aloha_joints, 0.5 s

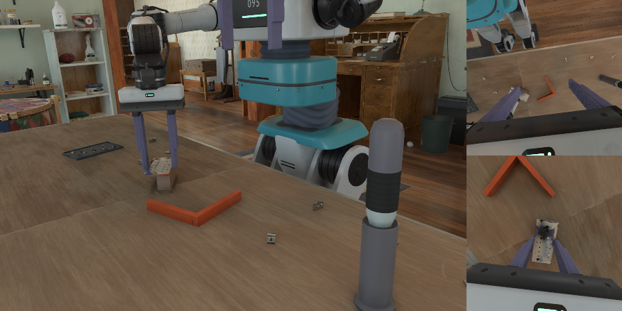R joints 85 -5 -94 62 -92 84 13, 487 74 55, 0 1 -100, 81 -58 -1, 53. L joints -26 131 48 114 129 -88 49, 364 249 301, 0 0 -100, 0 100 0, 128. Torso joints 309. Base. Camera 829 835 323, -55 -78 -30, -81 59 -5
[-0.455, 2.284, 0.846, 1.994, 2.247, -1.528, 0.861, 1.00, 1.483, -0.084, -1.647, 1.089, -1.612, 1.467, 0.229, 0.41, 0.309, 0.000, 0.000, 0.000]

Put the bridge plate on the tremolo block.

[-0.454, 2.284, 0.846, 1.994, 2.247, -1.528, 0.862, 1.00, 1.482, -0.075, -1.648, 1.109, -1.615, 1.465, 0.240, 0.33, 0.309, 0.000, 0.000, 0.000]
